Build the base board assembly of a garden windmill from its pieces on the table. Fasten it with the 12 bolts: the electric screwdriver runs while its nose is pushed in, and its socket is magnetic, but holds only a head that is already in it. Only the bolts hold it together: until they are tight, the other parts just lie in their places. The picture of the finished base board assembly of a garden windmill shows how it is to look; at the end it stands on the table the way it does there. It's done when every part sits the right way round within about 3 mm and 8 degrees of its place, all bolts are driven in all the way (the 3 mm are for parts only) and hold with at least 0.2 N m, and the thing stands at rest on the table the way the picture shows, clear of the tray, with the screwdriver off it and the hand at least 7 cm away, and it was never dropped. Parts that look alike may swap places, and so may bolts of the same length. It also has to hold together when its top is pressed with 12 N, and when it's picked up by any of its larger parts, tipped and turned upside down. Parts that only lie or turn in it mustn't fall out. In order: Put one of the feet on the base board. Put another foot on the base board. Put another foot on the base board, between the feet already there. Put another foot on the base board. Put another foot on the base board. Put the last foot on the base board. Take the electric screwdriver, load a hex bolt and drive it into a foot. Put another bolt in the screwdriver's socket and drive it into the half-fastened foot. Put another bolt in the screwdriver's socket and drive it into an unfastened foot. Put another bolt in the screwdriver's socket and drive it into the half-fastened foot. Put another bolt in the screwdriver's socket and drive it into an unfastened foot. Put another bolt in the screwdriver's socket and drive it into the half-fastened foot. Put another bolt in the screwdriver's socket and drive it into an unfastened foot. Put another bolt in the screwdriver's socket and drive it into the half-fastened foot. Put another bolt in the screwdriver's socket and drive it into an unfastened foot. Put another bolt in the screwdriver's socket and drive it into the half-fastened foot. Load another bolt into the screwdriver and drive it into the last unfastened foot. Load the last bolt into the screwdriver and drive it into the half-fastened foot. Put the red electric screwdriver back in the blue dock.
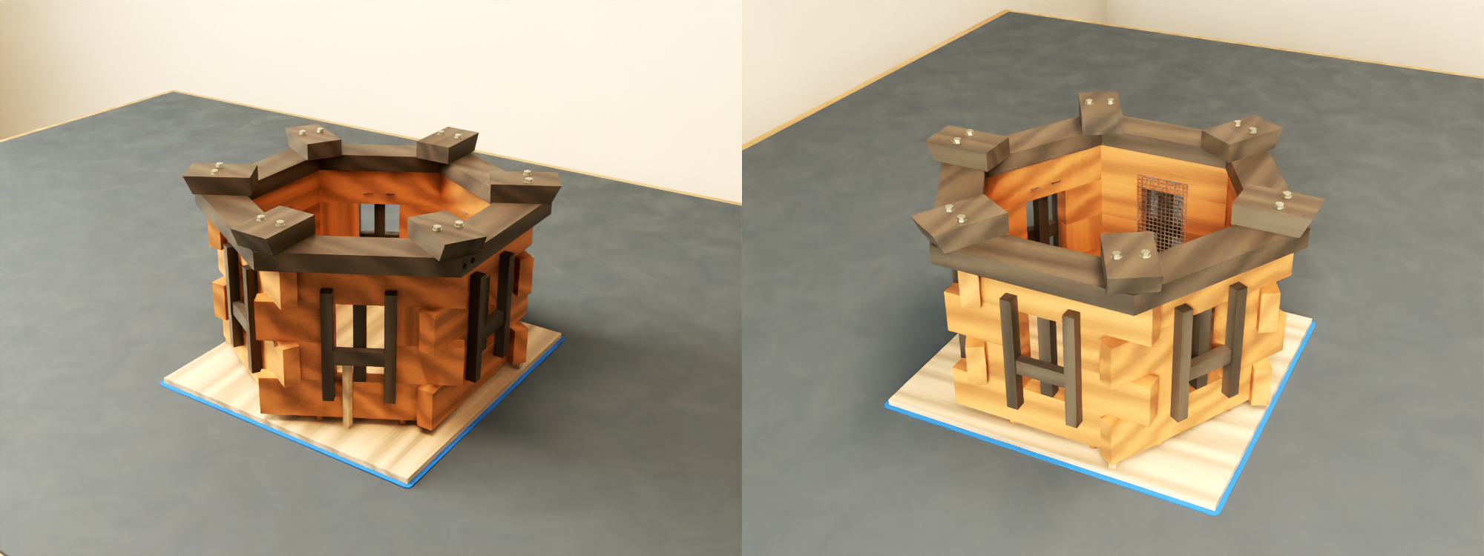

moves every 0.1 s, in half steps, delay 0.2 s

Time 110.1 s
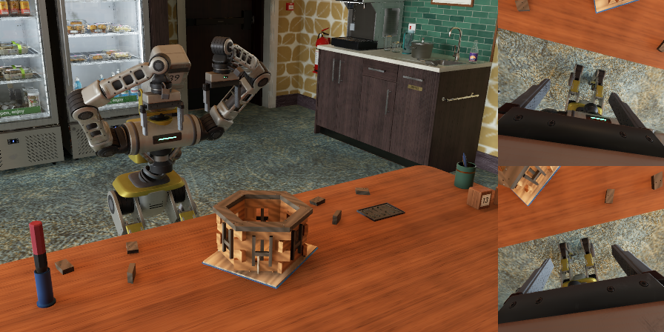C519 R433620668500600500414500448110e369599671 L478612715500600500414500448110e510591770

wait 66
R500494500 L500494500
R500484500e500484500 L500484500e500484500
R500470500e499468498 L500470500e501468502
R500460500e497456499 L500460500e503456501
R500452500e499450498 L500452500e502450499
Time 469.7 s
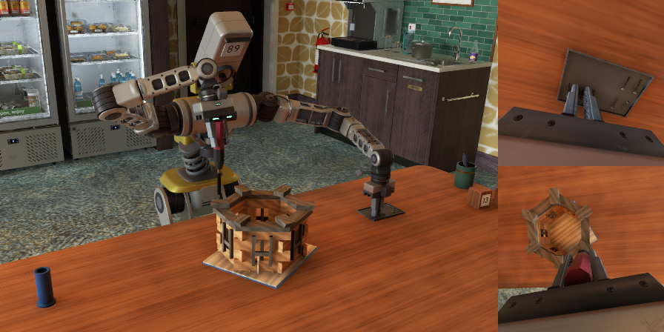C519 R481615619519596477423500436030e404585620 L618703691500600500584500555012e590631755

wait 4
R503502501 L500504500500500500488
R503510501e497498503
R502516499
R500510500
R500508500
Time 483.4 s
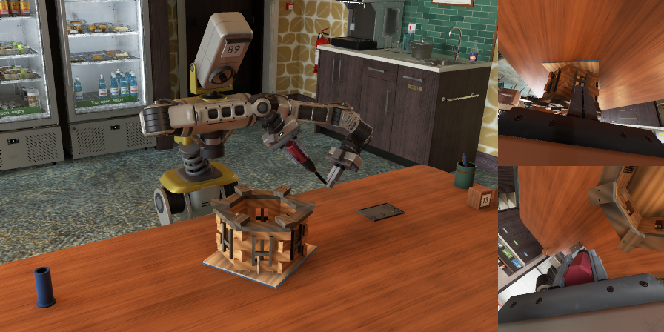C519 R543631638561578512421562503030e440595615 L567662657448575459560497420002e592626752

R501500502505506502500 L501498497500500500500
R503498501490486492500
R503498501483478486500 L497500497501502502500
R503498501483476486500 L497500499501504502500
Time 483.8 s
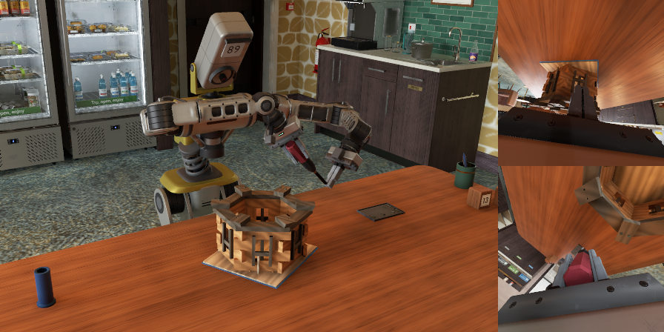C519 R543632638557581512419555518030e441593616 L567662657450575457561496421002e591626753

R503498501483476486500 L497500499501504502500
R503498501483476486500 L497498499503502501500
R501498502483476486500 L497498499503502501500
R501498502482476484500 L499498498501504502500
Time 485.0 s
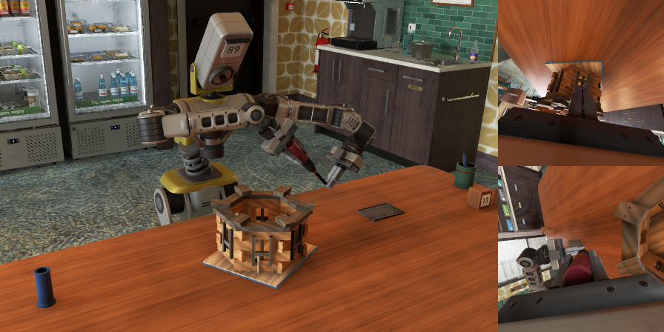C519 R544631638573566516447570452030e434601612 L567661657445575464557502418002e592627749

R501496502483478486500 L500500500503504503500
R500496504482476484500 L500500500
R499498503483476486500 L500500500503502501500
R499496503485478487500
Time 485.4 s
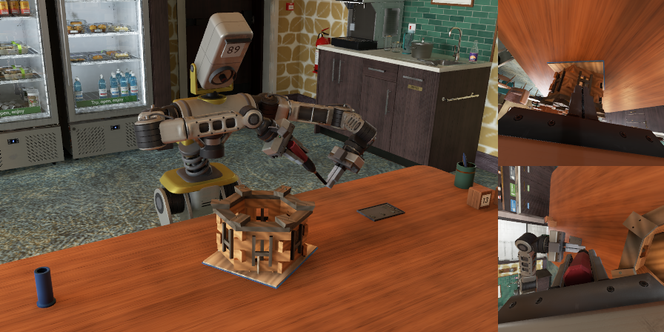C519 R545630639576561520464566435030e433605612 L567661657443575466555504416002e592627747

R501498502491486491500 L500500500501502502500
hold
R498498501500498500500
hold
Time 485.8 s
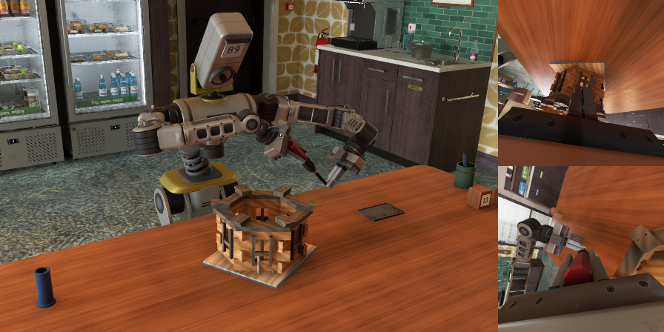C519 R545630639579557524480561423030e432609611 L567661657442575468553505416002e592627746

R498498501
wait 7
R500498500499496498500
R499496503492488493500
R499496503483478488500
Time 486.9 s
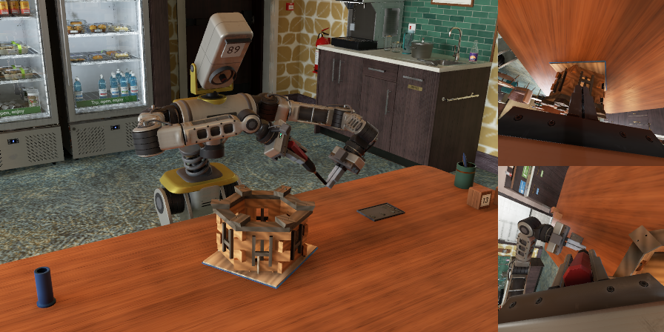C519 R545630639578557524480560423030e432609611 L567661657442575468553506416002e592627746

R499496503480474485500
R499498503482474484500
R499498503482474484500
R499496503483476486500e500514500
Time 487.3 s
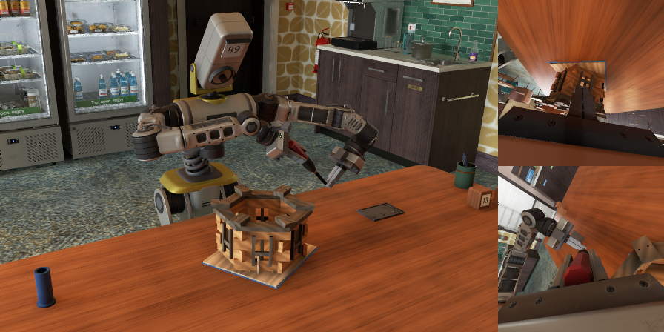C519 R545630639579554529496552415030e432613611 L567661657442575468553505416001e592627746

R499496503490486492500
hold
R498500501500498500500
hold
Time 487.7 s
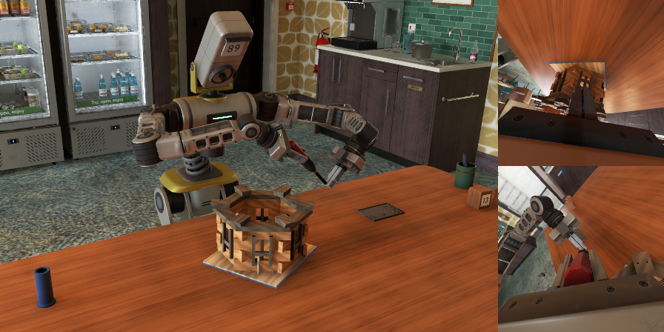C519 R545629640579551535514541410030e431616610 L567661657442575468553505416002e592626746

L500500500
hold
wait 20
L500500500500500500514
L500502500500500500510
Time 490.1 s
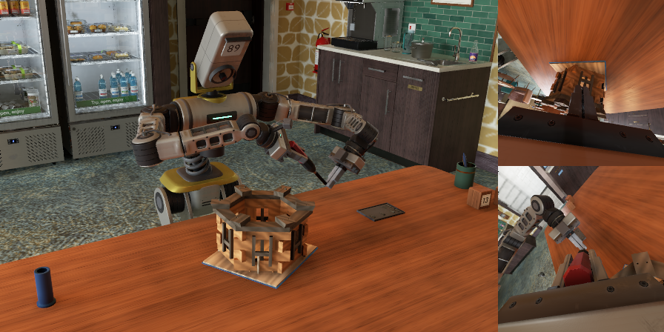C519 R545630640579551535514540410030e431616610 L567661657442575468553506416002e592627746

hold
hold
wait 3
L501496502
L506492504499500498500
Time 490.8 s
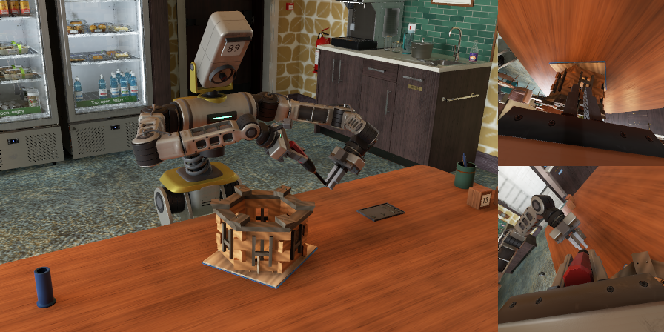C519 R545629640578551535514541410030e432616610 L567662657442575468553506416012e592627746

R497496499 L512488508498504496500
R494492496500502500500 L518486510493510494500
R482484490498504505500 L521488512488520488500
R469474486498504510500 L524494513483530482500
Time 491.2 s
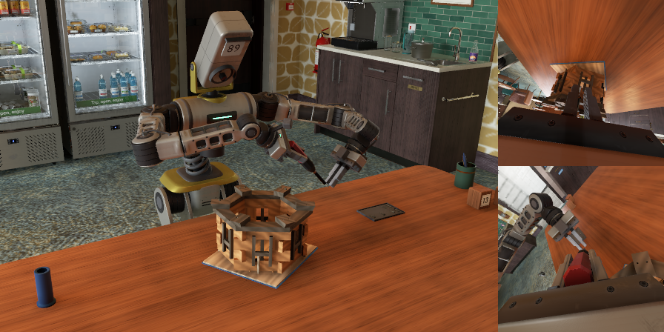C519 R544629640578551535514541410030e431616610 L569660658442575468551504414012e592626747

R456464481497506512500 L525502515477536480500
R446458478495508518500 L525508515474542477500
R441456477494510520500 L523510516473546475500
R439458473493512523500 L522512514475546474500
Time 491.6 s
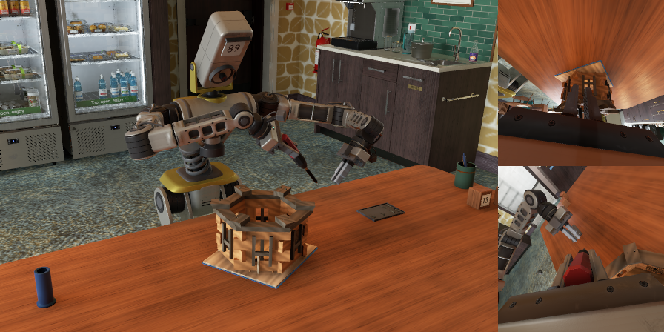C519 R536623636575559531507539408030e427611610 L574659661445578470529484406012e592626748

R438460471493512523500 L521512512476546476500
R437462472492512521500 L521512512476548476500
R437466474492512521500e471458513 L522512514478548475500
R437470474492514521500 L519514513478548477500
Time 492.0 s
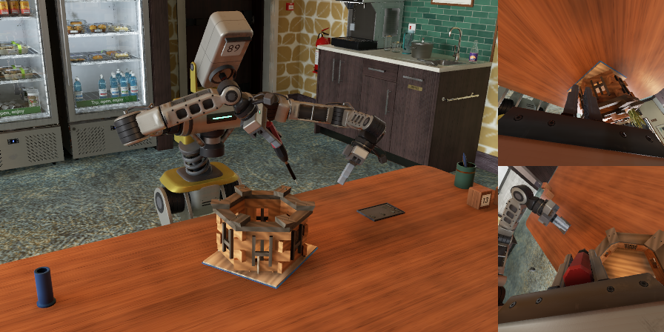C519 R523614630566573521492534406030e420601612 L579662664450582473490463408012e592626749

R437474474492514521500 L519514513478550477500
R437476474492512521500 L521514512478550477500e501494506
R438480476490514522500 L519514513479550479500
R438484476489514520500 L520514515481550478500
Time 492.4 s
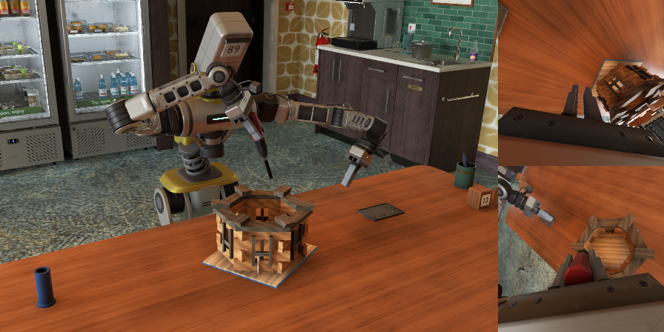C519 R509608625554583510478526406030e414593614 L583665667456587476450454426012e592627750

R438490476489514520500e473476513 L522516514481552478500
R438494476489514520500 L521516512482552480500
R442500478489514518500 L521516512484552479500
R445508481490512516500 L519516513485552481500
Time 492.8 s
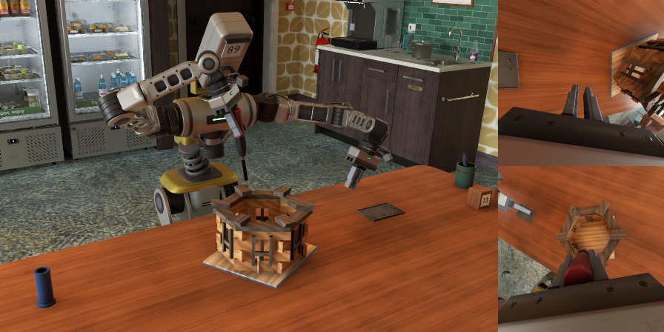C519 R495605620540591498465514407030e409588617 L588668670462590479420456460012e592626751

R455512483491510513500 L519516513485552481500
R468514488493506510500 L519516513485554481500
R482512495496504506500 L519516513485554483500
R492510497 L521516512487554482500
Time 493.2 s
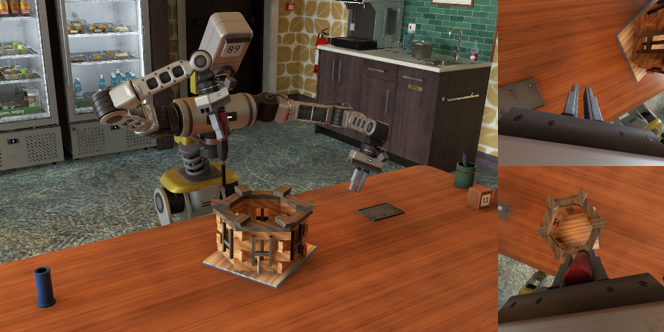C519 R484608616529595488456502410030e404587619 L592672673467593482406467500012e591627752

R497506499499500503500 L519516513489554481500
L518516511490556483500
L519518513491556484500
L519518513491556484500
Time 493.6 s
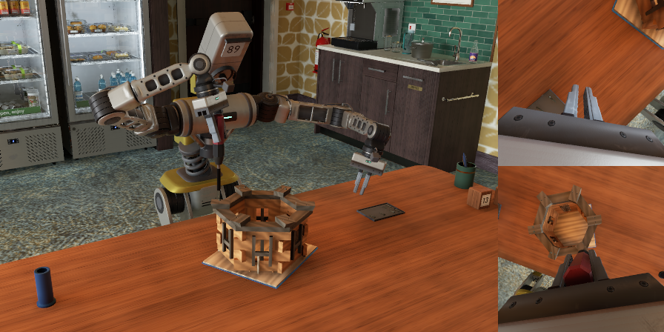C519 R482610615527595487455500411030e402588619 L597675676474595485411482542012e591627753

L519518513491556484500
L518518511491556484500
L518518511493556485500
L517518512493556485500
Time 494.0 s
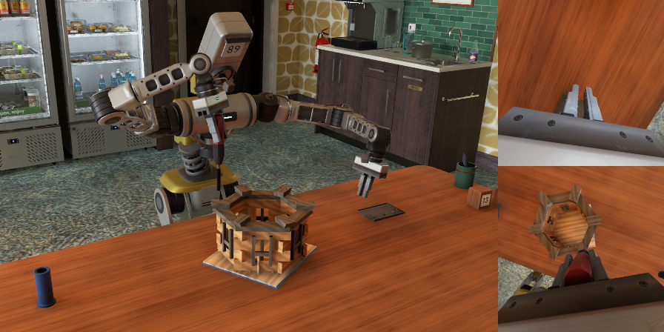C519 R482610615527595487455500411030e402588619 L601679678479597489436495577012e591628753

L517518512496556486500
L519518513496556486500
L518518511497556488500e501496502
L518518511497556488500
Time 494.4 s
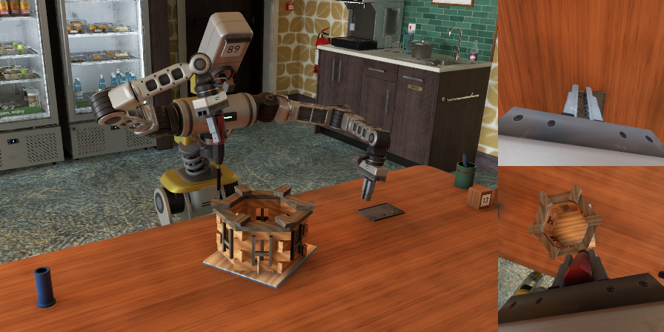C519 R482610615527595487455500411030e402588619 L605683681485599492474503597012e591629754

L518518511497558488500
L517520512499558487500
L516520510501558488500
L516520510502558490500
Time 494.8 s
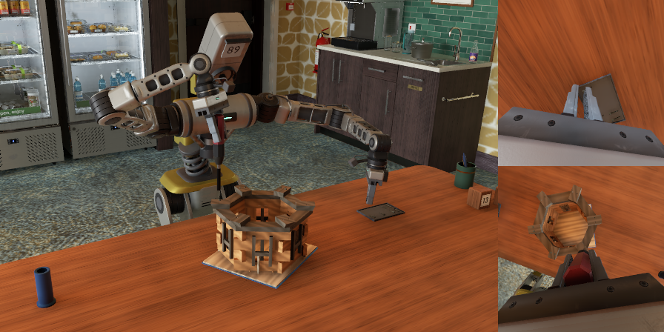C519 R482610615527595487455500411030e403588619 L609688684492600495518506598012e591629754

L516522510503552492500
L513524509501546493500
L510528507499536494500
L508532503500524496500
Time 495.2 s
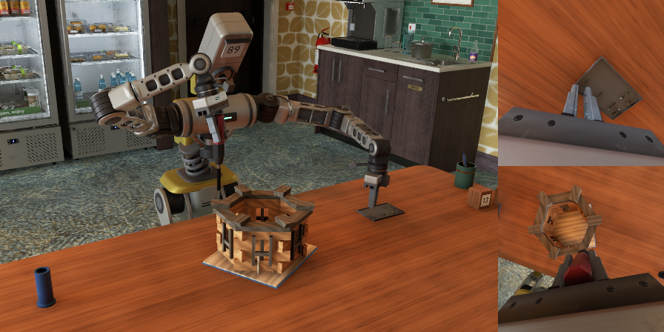C519 R482610615527595487455500411030e403588619 L613693686497600499557502582012e591630754

L504532500501514497500
L501526502
L501518502
L502512504
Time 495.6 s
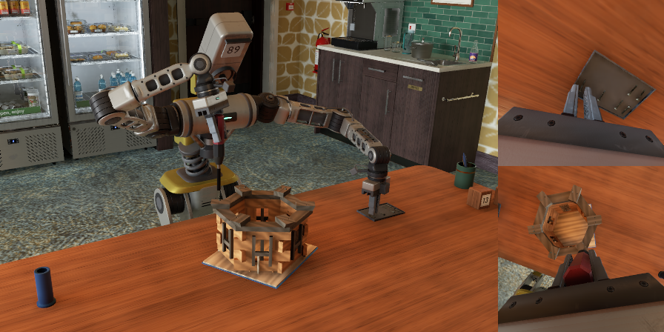C519 R482610615527595487455500411030e403588619 L614699686500600500570500572012e590632754

L502506504
L505502506
L508500507
L508498507
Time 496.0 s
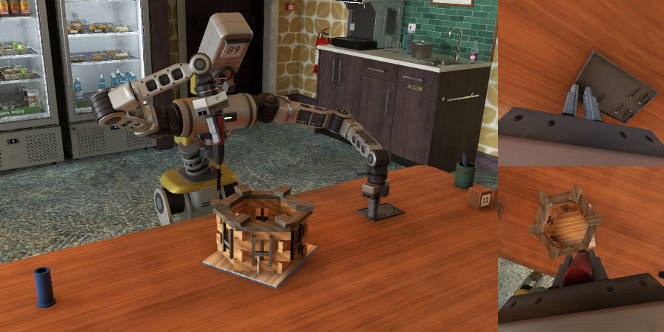C519 R482610615527595487455500411030e403588619 L615702687500600500570500572012e590632754

L505498506
L503500503
hold
L501500502
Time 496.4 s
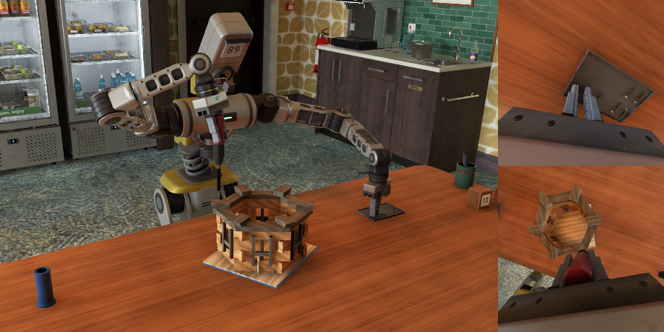C519 R482610615527595487455500411030e403588619 L616701689500600500570500572012e590632755

L501500502
hold
hold
hold
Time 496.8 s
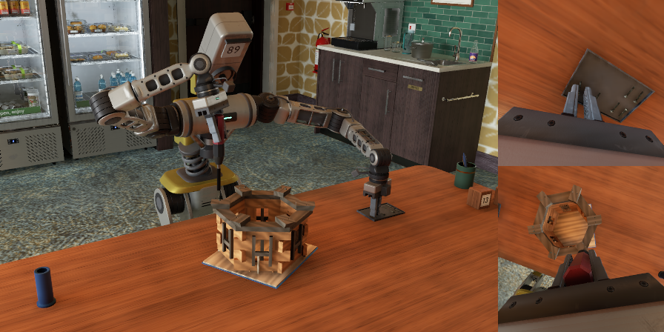C519 R482610615527595487455500411030e403588619 L616702689500600500570500572012e590632755

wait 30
L498500501500498500500
R501504502 L493502503500486500500
R501510502 L489504505500478500500
R500512500 L493508503500486500500
R500512500 L496510502
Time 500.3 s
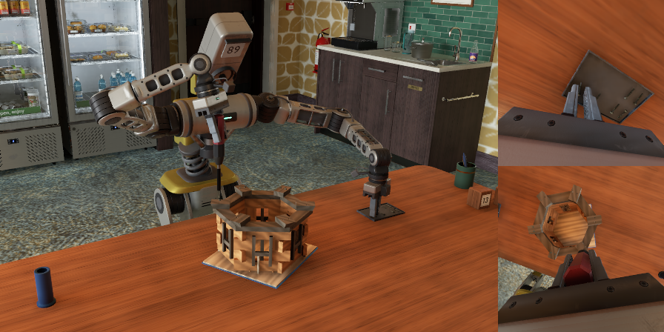C519 R482610615527595487455500411030e403588619 L616702689500600500566500575012e590632755

R500510500
R500506500500502500500 L500504500
R500504500500508500500e497494503
R500502500500514500500
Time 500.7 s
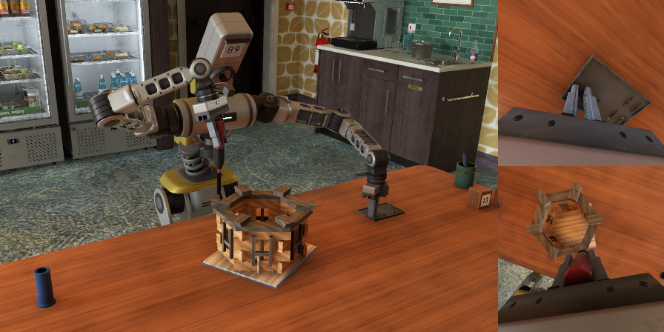C519 R482613615527595487455500411030e402590618 L615703689500600500561500579012e590632756

R500500500500514500500
R500500500500514500500
R501500497500516500500
R501498497500516500500
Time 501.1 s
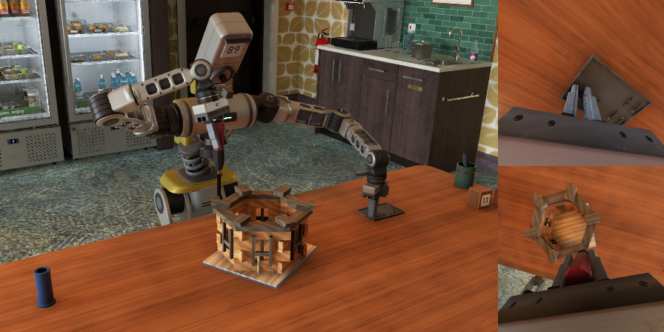C519 R482614615526595485448500415030e402589619 L615703689500600500561500579012e590632756

R502498499500516500500
R501498502500516500500
R499500503500514500500
R496500502500514500500
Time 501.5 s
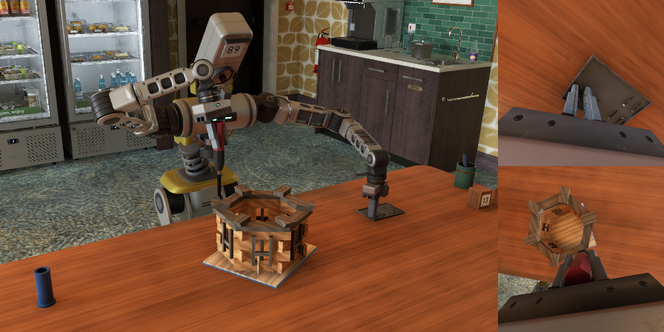C519 R482615615524595482438500422030e402588619 L615703689500600500561500579012e590632756

R497498499500516500500
R498498496500516500500
R499500498501516502500
R502502499501514502500
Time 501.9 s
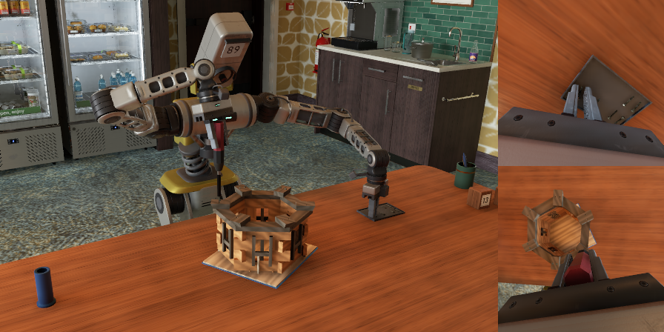C519 R482615615521595479429500430030e403587619 L615703689500600500561500579012e590632756

hold
R500498500500502500500
hold
hold
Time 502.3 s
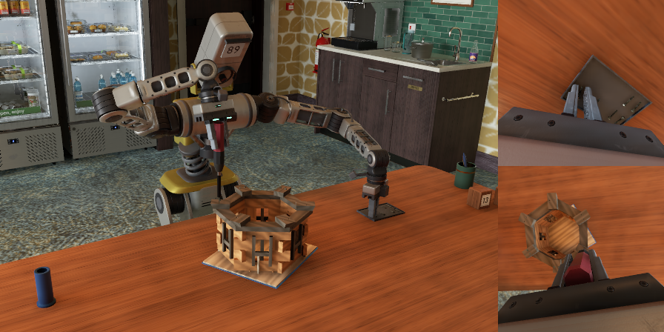C519 R482615614519596477423500436030e404586619 L615703689500600500561500579012e590632756

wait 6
R501504502 L500504500500500500488
R501512502
R500514500
R500510500
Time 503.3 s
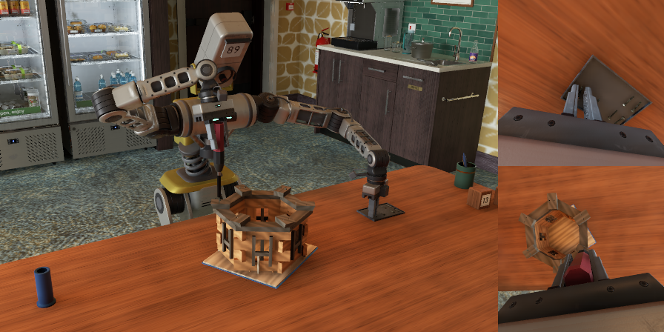C519 R482616615519595477423500437030e404586619 L615703689500600500561500579002e590632756

R500508500
R500508500
R500510500
R500516500e496500500
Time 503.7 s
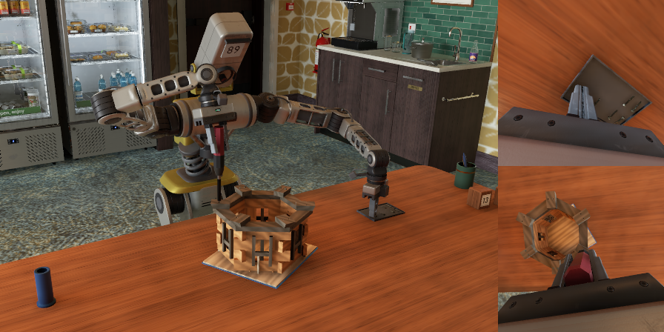C519 R482618614519595477423500437030e403588619 L615703689500600500561500579002e590632755

R500514500
R500512500
hold
hold
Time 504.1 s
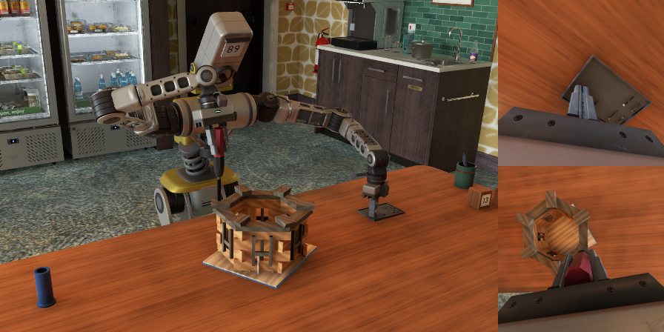C519 R482619615519595477423500437030e403587619 L615703689500600500561500579002e590632755

hold
hold
hold
hold
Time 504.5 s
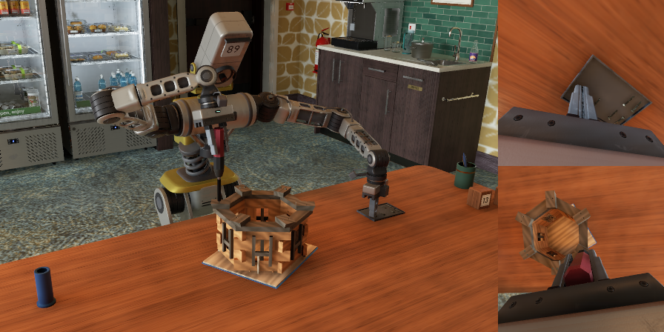C519 R482619615519595477423500437030e403587619 L615703689500600500561500579002e590632755

L500498500
L500492500
L500482500500496500500
L497474499499490503500
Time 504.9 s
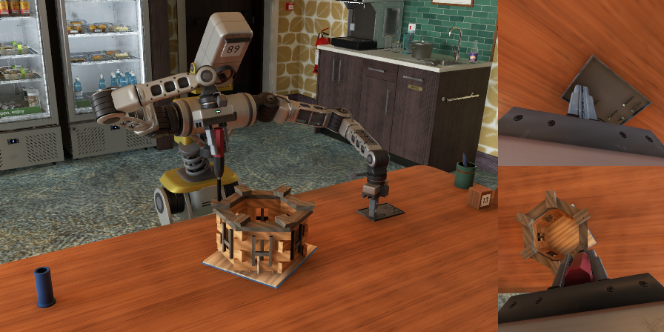C519 R482620615519595477423500437030e403587619 L615703690500600500561500579002e590632755

L494470496499482503500
L491472491498472505500
L488476488499460507500
L486480489497450508500
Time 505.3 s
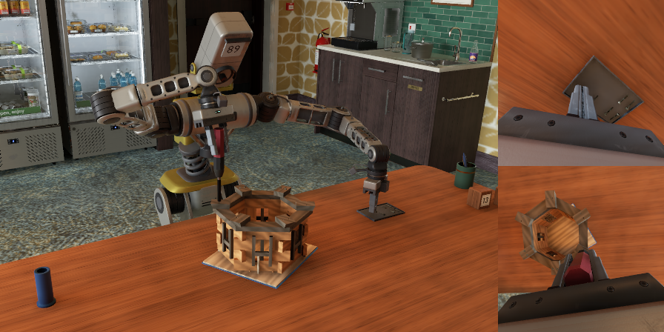C519 R482620615519595477423500437030e403587619 L614698689499600499555501584002e590630756

L483482488497446508500
L481482487498446510500
L481484487499446512500e502492499
L481484487499446512500
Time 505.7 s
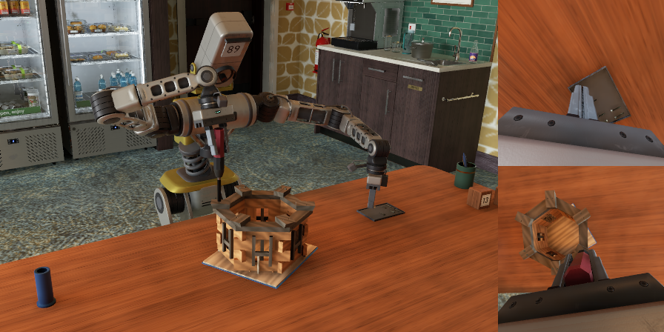C519 R482620615519595477423500437030e403588619 L611693687494600496522505597002e590630757

R500510500 L481484487501446511500
L481484487501444513500
L481486487502444514500
L483486486504446514500
